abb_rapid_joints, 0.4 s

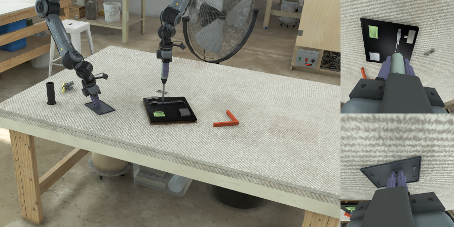R joints -36 11 4 84 -34 -36 132, 120 -246 779, 8 28 -96, -97 25 0, 9. L joints 70 1 -119 79 -58 -15 34, 377 -16 961, 1 0 -100, -71 70 -1, 35. Torso joints 683. Base. Camera 1470 -1508 1663, -51 73 -45, 80 60 6
T_ROB_R: MoveAbsJ [-36.3,10.9,3.9,84.0,-34.4,-36.3,132.0], vmax, fine, tool0;
T_ROB_R: g_MoveTo 8.8;
T_ROB_L: MoveAbsJ [70.3,1.4,-118.5,79.5,-58.2,-14.7,34.2], vmax, fine, tool0;
T_ROB_L: g_MoveTo 34.8;
Set_torso [683.0];
Set_base [0.0,0.0,0.0];

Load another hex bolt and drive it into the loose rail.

T_ROB_R: MoveAbsJ [-36.0,10.8,3.6,83.3,-34.0,-36.0,131.6], vmax, fine, tool0;
T_ROB_R: g_MoveTo 0.0;
T_ROB_L: MoveAbsJ [70.3,1.4,-118.5,79.4,-58.2,-14.7,34.1], vmax, fine, tool0;
T_ROB_L: g_MoveTo 0.4;
